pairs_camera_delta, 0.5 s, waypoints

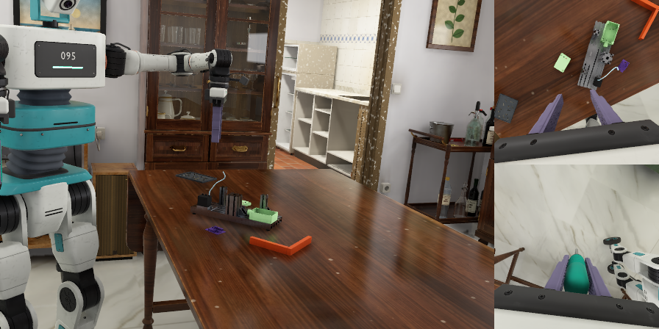R -523 24 1058, -8 97 22, -57 -22 79, 37. L -104 -92 1730, -7 98 21, -3 21 -98, 65. Base. Camera 1292, 7 -97 -21

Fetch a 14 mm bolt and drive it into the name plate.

R: position x=+30 y=-1 z=+6 rotation rx=+0.0 ry=-3.2 rz=-1.1 grip=-36 | L: position x=-10 y=-6 z=+29 rotation rx=+0.4 ry=-3.6 rz=-0.7 | base forward=+81 left=+11 turn_left=+16.1
